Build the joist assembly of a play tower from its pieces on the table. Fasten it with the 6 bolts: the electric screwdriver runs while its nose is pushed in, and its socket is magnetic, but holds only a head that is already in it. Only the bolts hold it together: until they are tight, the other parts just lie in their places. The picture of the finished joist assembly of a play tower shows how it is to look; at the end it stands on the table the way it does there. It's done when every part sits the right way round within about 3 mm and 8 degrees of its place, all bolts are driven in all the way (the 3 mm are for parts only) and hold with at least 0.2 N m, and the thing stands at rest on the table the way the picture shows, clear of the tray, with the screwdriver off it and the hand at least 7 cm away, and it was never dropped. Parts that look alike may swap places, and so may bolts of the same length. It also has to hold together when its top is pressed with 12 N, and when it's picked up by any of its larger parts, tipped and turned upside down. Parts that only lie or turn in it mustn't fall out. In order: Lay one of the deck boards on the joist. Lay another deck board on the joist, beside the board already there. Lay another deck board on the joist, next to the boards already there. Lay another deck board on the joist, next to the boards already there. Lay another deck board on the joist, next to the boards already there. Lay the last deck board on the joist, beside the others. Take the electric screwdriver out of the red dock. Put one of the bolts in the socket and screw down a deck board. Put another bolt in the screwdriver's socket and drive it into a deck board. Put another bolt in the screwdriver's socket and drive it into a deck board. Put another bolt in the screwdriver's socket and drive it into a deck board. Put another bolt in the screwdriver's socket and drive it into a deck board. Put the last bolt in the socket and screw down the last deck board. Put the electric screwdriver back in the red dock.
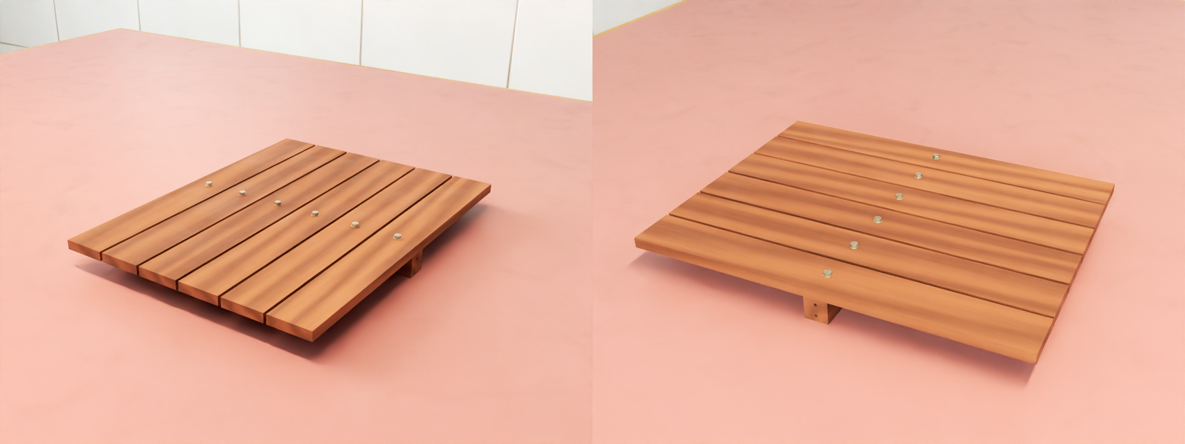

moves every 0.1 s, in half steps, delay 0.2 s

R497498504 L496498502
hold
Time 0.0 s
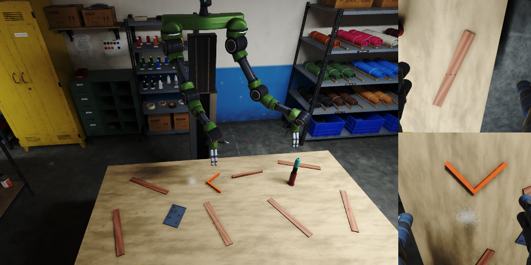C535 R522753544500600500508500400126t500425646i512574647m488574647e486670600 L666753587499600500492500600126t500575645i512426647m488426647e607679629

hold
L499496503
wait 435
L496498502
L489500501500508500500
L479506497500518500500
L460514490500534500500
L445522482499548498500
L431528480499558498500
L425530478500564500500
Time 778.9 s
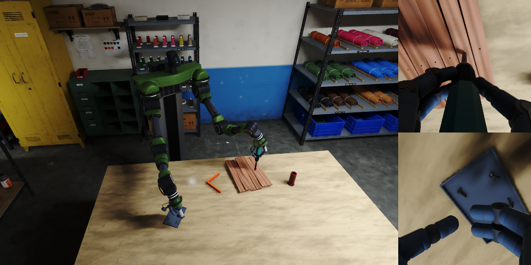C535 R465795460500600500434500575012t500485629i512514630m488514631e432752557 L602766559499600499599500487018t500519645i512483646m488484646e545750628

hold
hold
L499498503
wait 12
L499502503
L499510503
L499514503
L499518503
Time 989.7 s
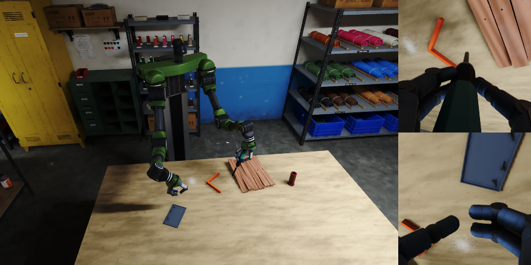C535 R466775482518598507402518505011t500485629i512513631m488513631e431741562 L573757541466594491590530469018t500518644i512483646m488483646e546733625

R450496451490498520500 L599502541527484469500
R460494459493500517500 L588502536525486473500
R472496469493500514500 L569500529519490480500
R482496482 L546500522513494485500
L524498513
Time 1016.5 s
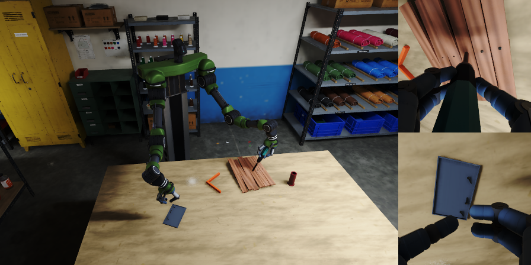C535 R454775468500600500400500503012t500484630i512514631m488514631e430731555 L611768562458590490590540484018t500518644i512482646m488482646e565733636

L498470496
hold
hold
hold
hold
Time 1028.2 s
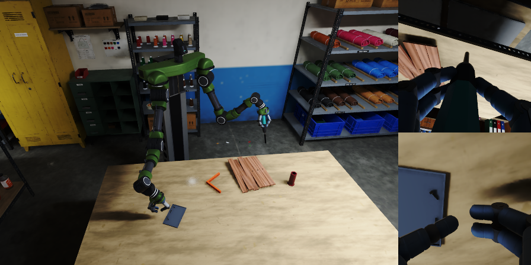C535 R443795468500600500400500508012t500484630i512514631m488514631e426739557 L632757643506585448596510526018t500518644i512482646m488483646e551765688

hold
Lt500477490
hold
hold
hold
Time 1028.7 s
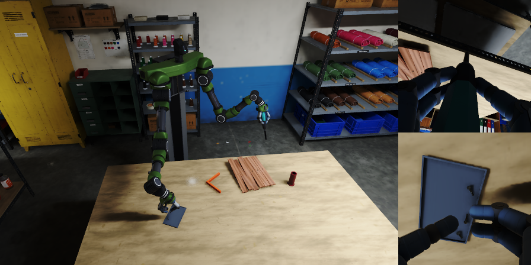C535 R453795468500600500400500503012t500484630i512514631m488514631e435739555 L633756652508585448595510531018t500518644i512482646m488483646e551765694

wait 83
Li500522491
hold
hold
Li500521491
hold
hold
hold
hold
hold
hold
hold
hold
hold
hold
hold
hold
hold
hold
hold
hold
hold
hold
hold
hold
hold
hold
hold
hold
hold
hold
hold
hold
hold
hold
hold
hold
hold
hold
hold
hold
hold
hold
hold
hold
hold
hold
hold
R499496503497500499500t500495500i500505500m500505500
R500494500492498497500
R501490497487496495500t500495500i500505500m500505500
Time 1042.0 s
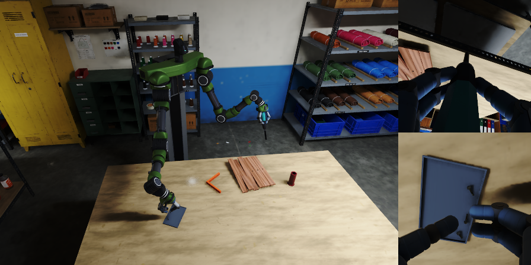C535 R454795468500600500400500503012t500484630i512514631m488514631e435739555 L634756652508585448595510531018t500518644i512482646m488483646e551765694

R502488495479492492500t500490500i500511500m500511500
R503484492473490491500t500495500i500505500m500505500
R503482488465488488500t500489500i500512500m500512500
R504480485463488487500t500496500i500504500m500504500
R505480482460488486500t500489506i500511506m500511506
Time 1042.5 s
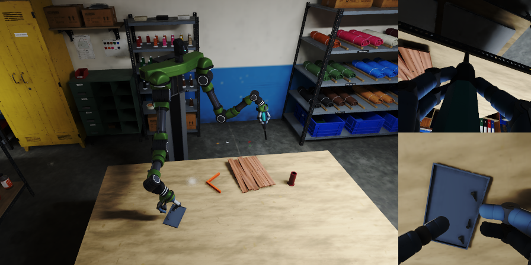C535 R454793466505599487400505498033t500474630i512524631m488524631e434743558 L634756652508585448595510531018t500518644i512482646m488483646e551765694

R506482484463488487500t500486514i500514514m500514514
R503484488471490490500i500513513m500513513
R500488491479492492500
Rt500498503
hold
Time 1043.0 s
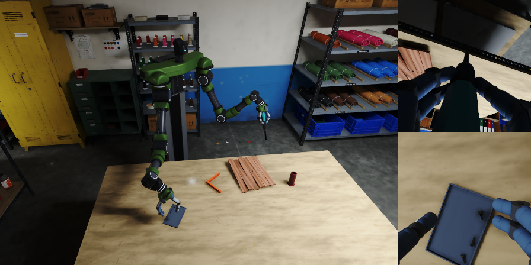C535 R456789461516591463402512487068t500457642i512542644m488542644e432750566 L634756652508585448595510531018t500518644i512482646m488483646e551765694

R501496502497500499500
hold
hold
R499498503
hold
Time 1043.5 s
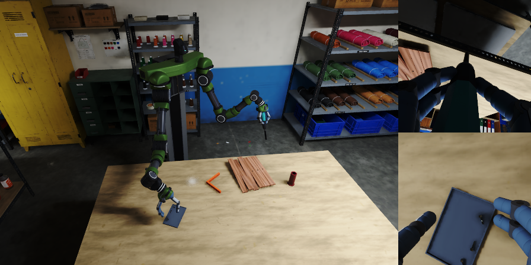C535 R456788461517590459402513486070t500456644i512543645m488543645e431751567 L634756652508585448595510531018t500518644i512482646m488483646e551765694

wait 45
Li500522491
hold
hold
hold
hold
hold
hold
hold
hold
hold
hold
Lm500520492
hold
hold
hold
hold
hold
hold
hold
hold
hold
hold
hold
hold
hold
hold
hold
hold
hold
hold
hold
R502504504
R505524511
R510544517
R514558520
R512558516
R508546512
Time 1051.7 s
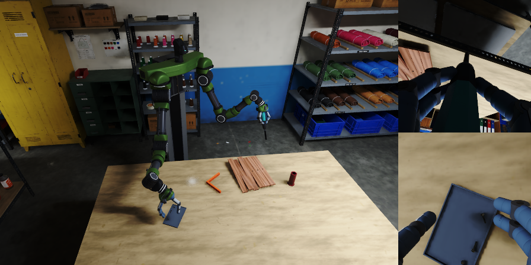C535 R457793462517590459402513486070t500456644i512543645m488543645e432752568 L634756652508585448595510531018t500518644i512482646m488483646e551765694

R503532507
R504518503
R506512499
R512504497
R514502498
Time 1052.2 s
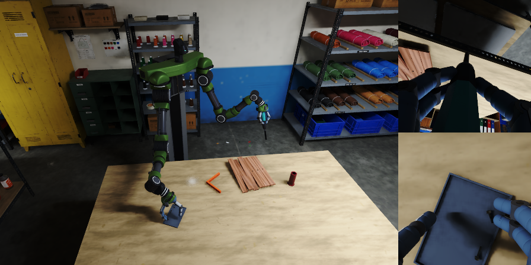C535 R459802464517590459402513486070t500456644i512543645m488543645e433754571 L634756652508585448595510531018t500518644i512482646m488483646e551765694

R516500497
R514500498
R514500498
R513500496
R513498496
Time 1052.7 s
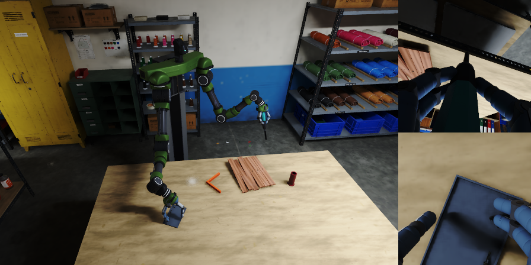C535 R462803463517590459402512486070t500456644i512543645m488543645e434753570 L634756652508585448595510531018t500518644i512482646m488483646e551765694

R512494497
R506486499
R496470500
R482446504
R474432506
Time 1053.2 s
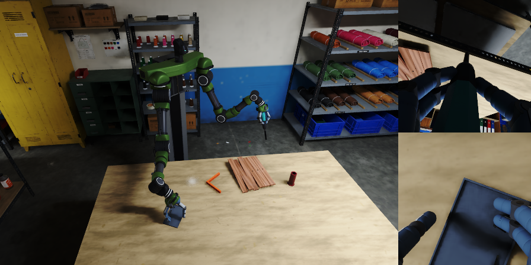C535 R464802462517590459402512486070t500456644i512543645m488543645e435753569 L634757652508585448595510531018t500518644i512482646m488483646e551765694

R472432507
R478446504
R486468502
hold
hold
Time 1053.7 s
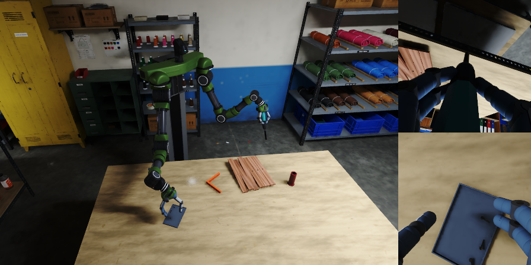C535 R459789463517590459402513486070t500456644i512543645m488543645e433753569 L634756652508585448595510531018t500518644i512482646m488483646e551765694

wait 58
Rt500501498i500498498m500498498
R497498504504502500500t500502499i500498500m500498500
R495502504510506502500t500509499i500493499m500493499
R493506508518512505500t500516497i500488498m500488498
R490510511523516507500t500522495i500483497m500483497
R488512512530520508500t500516495i500488497m500488497
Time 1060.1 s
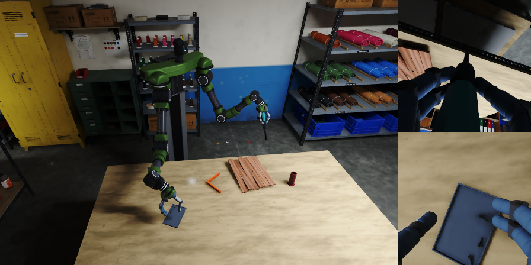C535 R459789463517591461402513487065t500459643i512541644m488541644e433752568 L634756652508585448595510531018t500518644i512482646m488483646e551765694

R486514513536524510500t500512495i500491497m500491497
R485514511538526511500t500502497i500497497m500497497
R485516511540526510500t500508491i500488489m500488489
R486512509536524510500t500514481i500484483m500484483
R488510508528518507500t500499494i500496493m500496493
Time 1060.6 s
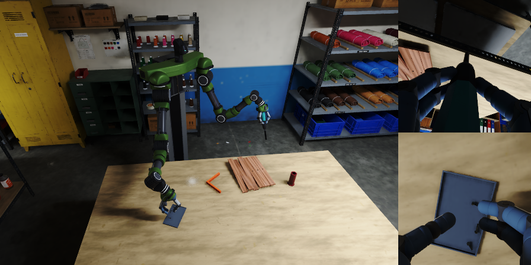C535 R456792465507598481400508505025t500481637i512523640m488523640e434748563 L634756652508585448595510531018t500518644i512482646m488483646e551765694

R493504508518512505500t500497500i500500499m500500499
hold
hold
R499498503
hold
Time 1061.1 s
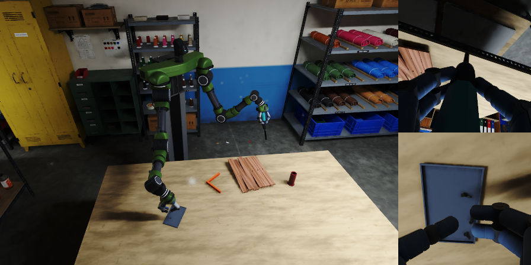C535 R454795467501600500402501518013t500484629i512515630m488515630e435741557 L634756652508585448595510531018t500518644i512482646m488483646e551765694

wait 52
Li500522490
hold
hold
hold
hold
hold
hold
hold
hold
hold
hold
hold
hold
hold
hold
hold
hold
hold
hold
hold
hold
hold
hold
hold
hold
hold
hold
R499500503t500501500i500499500m500499500
R499510503t500502499
R500526500t500503499i500498500m500498500
R499546498i500498499m500498499
R498558496t500503499i500498499m500498499
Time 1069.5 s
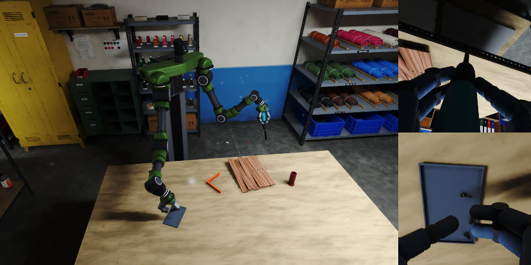C535 R454797467501600500402501518011t500486629i512514630m488514630e435741557 L634756652508585448595510531018t500518644i512482646m488483646e551765694

R497558499t500499501i500500501m500500501
R497546499
R498532501i500501501m500501501
R499520503
hold
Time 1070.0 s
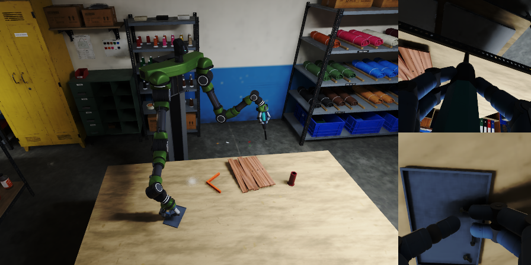C535 R454807466501600500402501518009t500486629i512513631m488513631e435740555 L634756652508585448595510531018t500518644i512482646m488483646e551765694

hold
R499502503
Rt500502500i500497500m500498501 Lt500478490
Rt500505500i500495500m500496501
hold
Rt500505501i500495500m500496501
